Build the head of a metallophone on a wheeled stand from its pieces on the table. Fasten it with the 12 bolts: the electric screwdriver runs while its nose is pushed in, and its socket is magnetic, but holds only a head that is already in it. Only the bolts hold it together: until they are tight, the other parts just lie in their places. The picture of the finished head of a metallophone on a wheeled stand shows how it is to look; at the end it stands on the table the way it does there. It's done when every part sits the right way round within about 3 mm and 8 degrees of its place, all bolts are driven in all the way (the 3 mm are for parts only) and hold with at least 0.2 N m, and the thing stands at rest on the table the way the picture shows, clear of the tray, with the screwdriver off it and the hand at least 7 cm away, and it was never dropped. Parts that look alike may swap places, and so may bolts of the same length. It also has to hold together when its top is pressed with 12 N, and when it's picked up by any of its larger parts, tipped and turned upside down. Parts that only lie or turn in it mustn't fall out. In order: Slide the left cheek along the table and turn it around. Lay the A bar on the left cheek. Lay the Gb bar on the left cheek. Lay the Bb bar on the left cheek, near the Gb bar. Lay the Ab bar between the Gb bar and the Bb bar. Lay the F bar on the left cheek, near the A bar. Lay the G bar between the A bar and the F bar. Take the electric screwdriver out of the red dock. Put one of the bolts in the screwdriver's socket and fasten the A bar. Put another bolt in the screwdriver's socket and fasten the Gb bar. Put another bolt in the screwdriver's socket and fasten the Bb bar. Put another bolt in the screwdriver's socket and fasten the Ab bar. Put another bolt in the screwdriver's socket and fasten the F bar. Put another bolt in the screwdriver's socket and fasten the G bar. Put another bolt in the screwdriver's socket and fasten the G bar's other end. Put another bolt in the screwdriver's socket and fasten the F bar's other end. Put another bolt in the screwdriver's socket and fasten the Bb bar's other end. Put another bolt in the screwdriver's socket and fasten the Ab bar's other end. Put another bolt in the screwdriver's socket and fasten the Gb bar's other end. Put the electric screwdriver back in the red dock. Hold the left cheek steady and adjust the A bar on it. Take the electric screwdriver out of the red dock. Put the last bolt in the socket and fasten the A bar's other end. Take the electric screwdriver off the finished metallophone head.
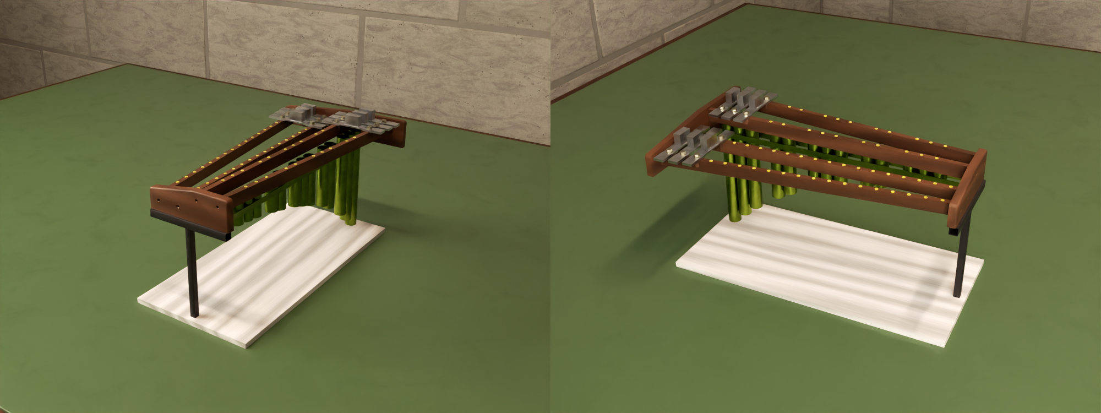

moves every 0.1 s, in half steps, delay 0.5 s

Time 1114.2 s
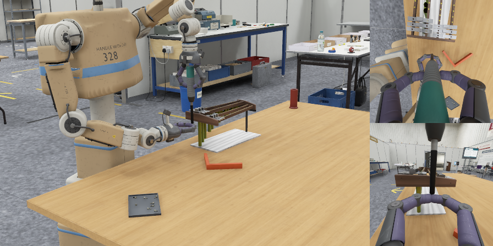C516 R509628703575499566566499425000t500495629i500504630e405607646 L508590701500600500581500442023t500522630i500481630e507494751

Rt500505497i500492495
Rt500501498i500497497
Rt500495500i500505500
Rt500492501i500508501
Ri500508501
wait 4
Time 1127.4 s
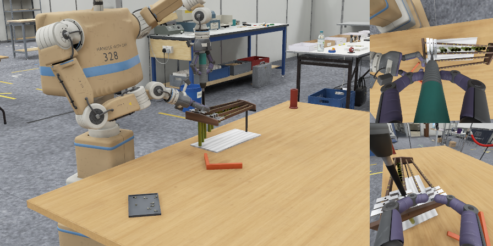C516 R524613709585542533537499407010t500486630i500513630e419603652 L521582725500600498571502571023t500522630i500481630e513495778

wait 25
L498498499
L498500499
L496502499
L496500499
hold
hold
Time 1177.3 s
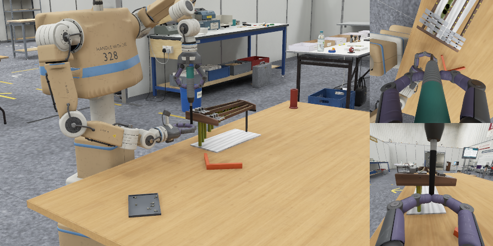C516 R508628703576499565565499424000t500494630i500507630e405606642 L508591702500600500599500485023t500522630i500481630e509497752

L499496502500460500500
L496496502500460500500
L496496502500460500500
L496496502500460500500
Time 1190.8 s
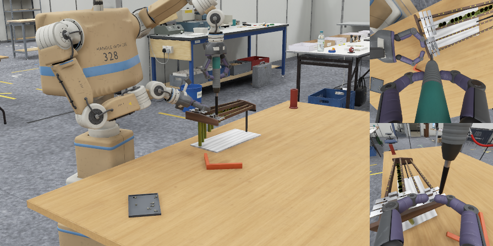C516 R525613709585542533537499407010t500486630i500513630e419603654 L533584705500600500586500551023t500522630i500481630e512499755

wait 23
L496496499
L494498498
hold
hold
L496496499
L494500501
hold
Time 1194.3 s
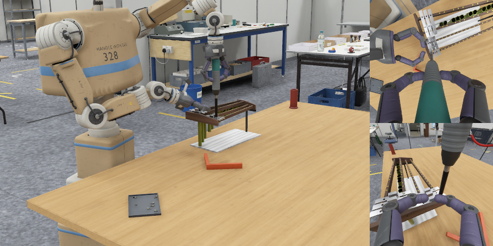C516 R525613709585542533537499407010t500486630i500513630e419603654 L533585705500600500586500551023t500522630i500481630e512500755

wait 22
L497498500
L497500500
L497500500
L497502500
hold
hold
hold
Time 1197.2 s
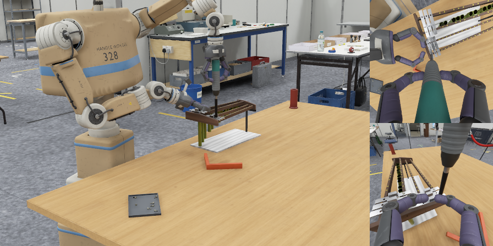C516 R525613709585542533537499407010t500486630i500513630e419603654 L533586705500600500586500551023t500522630i500481630e512500754

hold
hold
hold
hold
hold
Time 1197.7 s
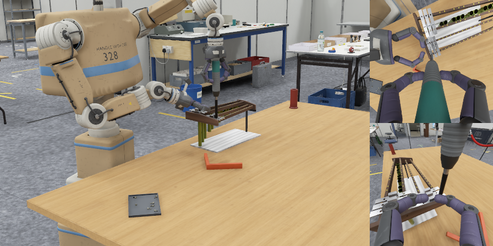C516 R525613709585542533537499407010t500486630i500513630e419603654 L533586705500600500586500551023t500522630i500481630e512500754

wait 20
L496494502
L496492502
hold
L496496499
L496500499
L497502500
L497500500
hold
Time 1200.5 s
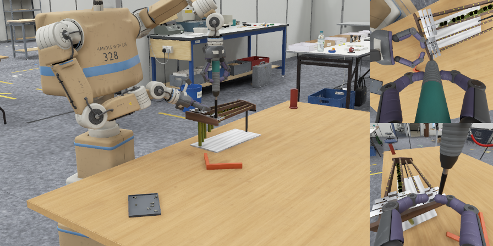C516 R525613709585542533537499407010t500486630i500513630e419603654 L533586705500600500586500551023t500522630i500481630e512500755

hold
hold
hold
hold
hold
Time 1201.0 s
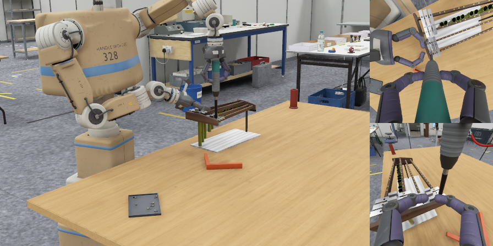C516 R525613709585542533537499407010t500486630i500513630e419603654 L533586705500600500586500551024t500522630i500481630e512500755

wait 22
L497498500
L497494500
hold
hold
hold
L497498500
L497500500
hold
hold
hold
hold
hold
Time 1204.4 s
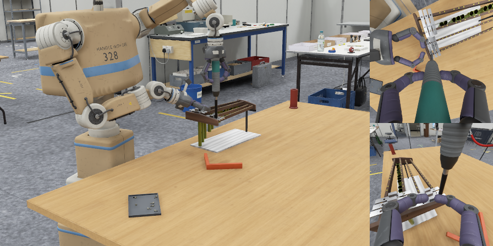C516 R525613709585542533537499407010t500486630i500513630e419603654 L533587705501600500586500551024t500522630i500481630e512500755

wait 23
L496500499
L497502500
L497504500
L497504500
L497506500
L497506500
Li500521488
hold
hold
hold
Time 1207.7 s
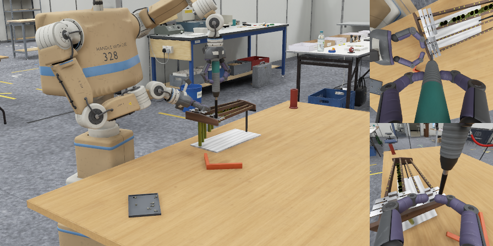C516 R525613709585542533537499407010t500486630i500513630e419603654 L533587705501600500586500551024t500522630i500481630e513501754

hold
hold
hold
hold
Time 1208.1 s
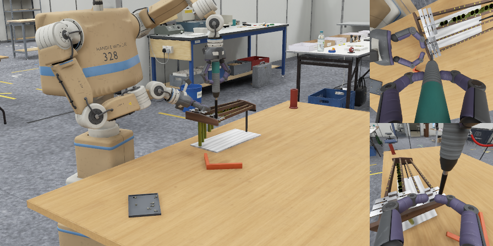C516 R525613709585542533537499407010t500486630i500513630e419603654 L533588705500600500586500551024t500522630i500481630e513501754

hold
hold
hold
hold
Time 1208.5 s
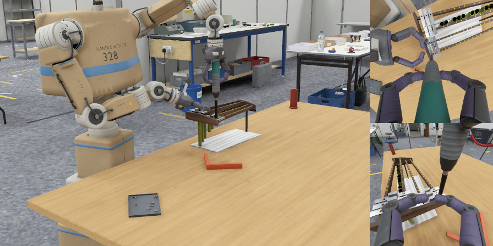C516 R525613709585542533537499407010t500486630i500513630e419603654 L533588705500600500586500551024t500522630i500481630e513501754

hold
hold
hold
hold
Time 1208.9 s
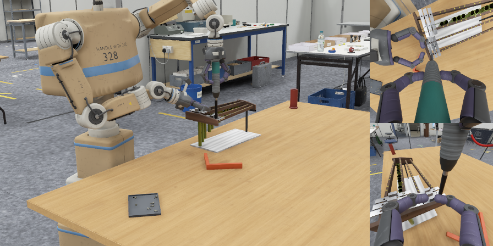C516 R525613709585542533537499407010t500486630i500513630e419603654 L533588705500600500586500551024t500522630i500481630e513501754

hold
hold
hold
hold
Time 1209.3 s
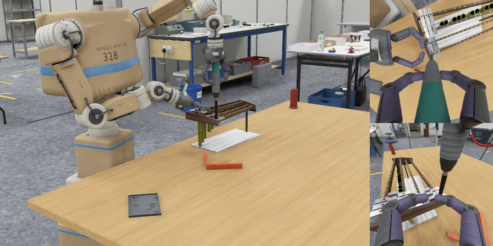C516 R525613709585542533537499407010t500486630i500513630e419603654 L533588705500600500586500551024t500522630i500481630e513501754

hold
hold
hold
hold
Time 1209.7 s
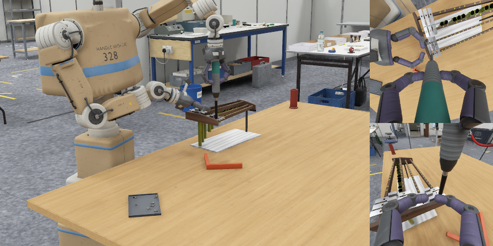C516 R525613709585542533537499407010t500486630i500513630e419603654 L533588705500600500586500551024t500522630i500481630e513501754

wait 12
L497504500
L497510500
L497512500t500487494
L497512500
L499512502
L499514502
L499516502
Lt500486494i500520490
L499516502
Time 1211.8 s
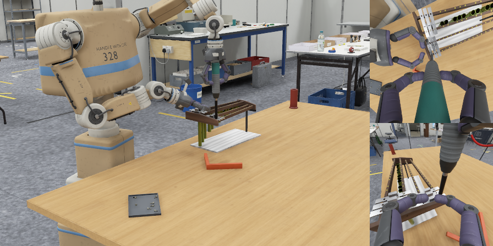C516 R525613709585542533537499407010t500486630i500513630e419603654 L533589705501600500586500551024t500522629i500481630e513502754

hold
L496518502
hold
hold
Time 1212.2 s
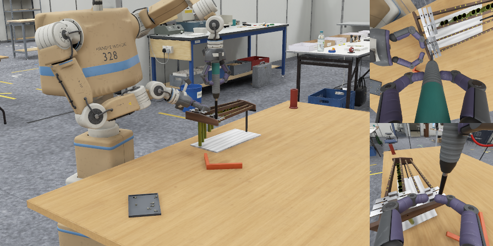C516 R524613709585542533537499407010t500486630i500513630e419603654 L533589705501600500586500551024t500522629i500481629e513502754

hold
hold
hold
hold
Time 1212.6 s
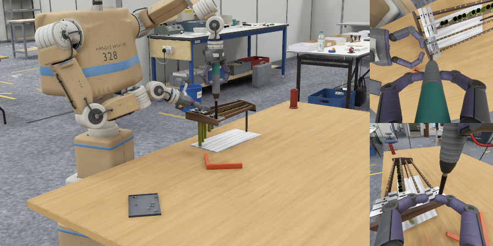C516 R525613709585542533537499407010t500486630i500513630e419603654 L533589705501600500586500551024t500522629i500481629e513502754

hold
hold
hold
L499518502
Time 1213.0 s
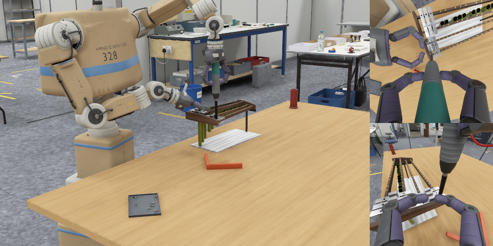C516 R525613709585542533537499407010t500486630i500513630e419603654 L533589705501600500586499551024t500522629i500481629e513502754

hold
hold
L496518502
hold
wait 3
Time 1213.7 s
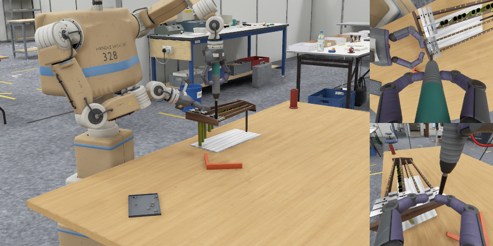C516 R524613709585542533537499407010t500486630i500513630e419603654 L533589705501600500586500551024t500522629i500481629e513502754

hold
hold
hold
hold
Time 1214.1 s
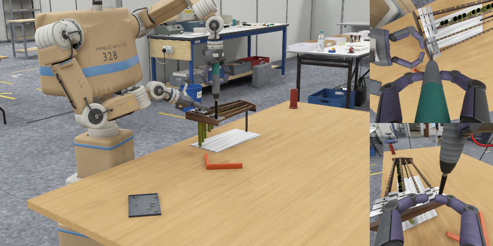C516 R525613709585542533537499407010t500486630i500513630e419603654 L533589705501600500586499551024t500522629i500481629e513502754

hold
hold
hold
hold
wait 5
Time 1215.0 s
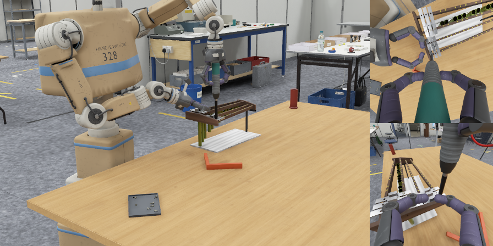C516 R525613709585542533537499407010t500486630i500513630e419603654 L533589705501600500586499551024t500522629i500481629e513502754

hold
hold
Le538590504
hold
hold
L498516503
Lt500487494
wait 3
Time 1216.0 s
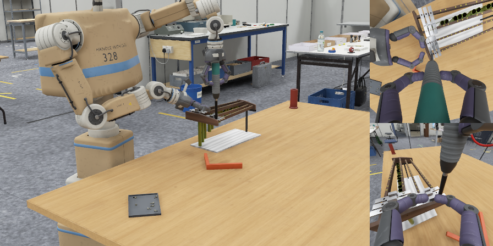C516 R525613708585542533536499407010t500486630i500513630e419603654 L533589704501600500586500551024t500522629i500481629e517512755

hold
hold
hold
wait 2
L498514503
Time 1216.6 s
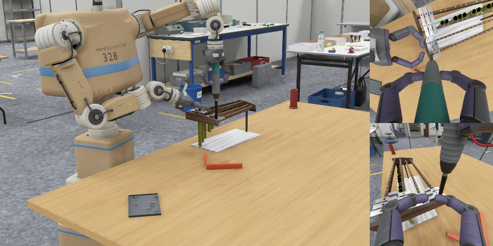C516 R525613709585542533537499407010t500486630i500513630e419603654 L533589704501600499586500551024t500522629i500481629e518512755

L498502506
L501494508502500501500e499490502
L507496513495500506500e502488517
L512500520489500511500i500521489
L519504528484502518500e512502547
L522506530480502520500e512502550
L524508531480500520500e512506550
L521510529481500518500
L519510525482500517500
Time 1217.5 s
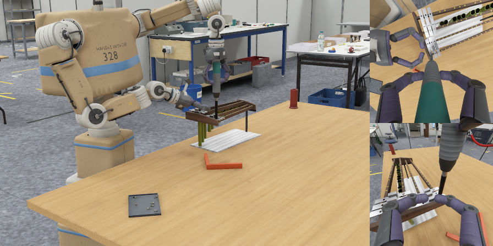C516 R525613708585542533537500407010t500486630i500513630e419603654 L535588706496600495586506551024t500521630i500481630e518510760

L514510518487502513500i500521488
L507504511494502508500
L502494504
L499484502
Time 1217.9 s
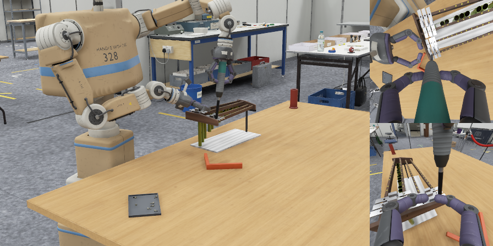C516 R525613709585542533537499407010t500486630i500513630e419603654 L539589711483597483584523549024t500521630i500481630e521511771

L500474503
L504464505
L504464505e491476493
L499476504
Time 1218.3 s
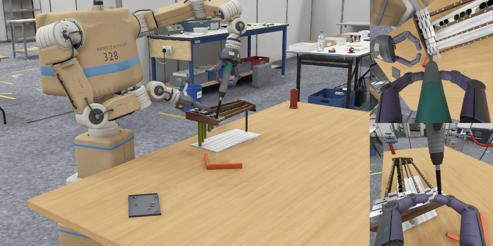C516 R525613709585542533537499407010t500486630i500513630e419603654 L542590715475593475582534546024t500521630i500481630e522514773

hold
hold
hold
hold
